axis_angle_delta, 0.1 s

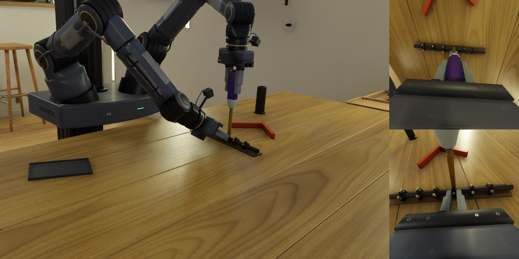R 559 92 24, 14 84 -53, 99 -16 0, 11. L 564 117 175, -1 -1 -100, 99 -16 -1, 31. Base. Camera 1265 -798 397, -65 70 -30, 72 69 5

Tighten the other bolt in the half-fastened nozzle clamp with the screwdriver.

right position: 0.0 0.0 -0.2; rotation: -0.96 -0.02 0.26 0.2; gripper: 0.8
left position: 0.0 0.0 0.2; rotation: -0.66 -0.56 -0.51 0.2; gripper: 0.0
base: 0.0 0.0 0.0
